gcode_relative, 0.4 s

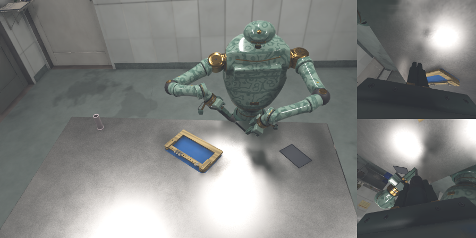R 446 -191 223, 8 66 -75, -72 -49 -50, 35. L 463 -72 102, -28 -51 -81, 95 -28 -15, 2. Base. Camera 1647 -252 1282, -74 -13 -66, -8 99 -11

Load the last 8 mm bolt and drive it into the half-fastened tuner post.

T1 G91 G1 X-0.4 Y-0.6 Z-1.2 A-2.8 B-10.6 C12.8 S25.5
T2 G91 G1 X0.0 Y0.0 Z0.0 A0.0 B0.0 C0.0 S2.9
